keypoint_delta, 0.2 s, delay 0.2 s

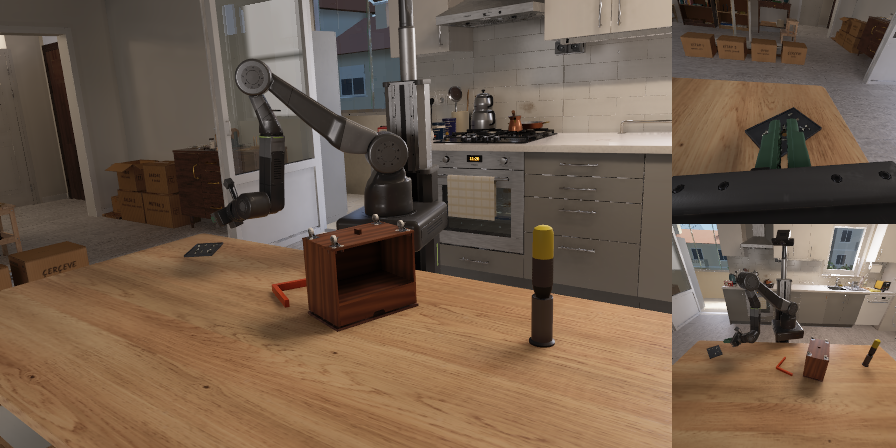R -409 370 1768, -65 28 71, 68 -19 70, 6. Base. Camera 503, -2 23 97, 100 7 0

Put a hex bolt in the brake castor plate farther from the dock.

R538464413519503518514501509 B500500500
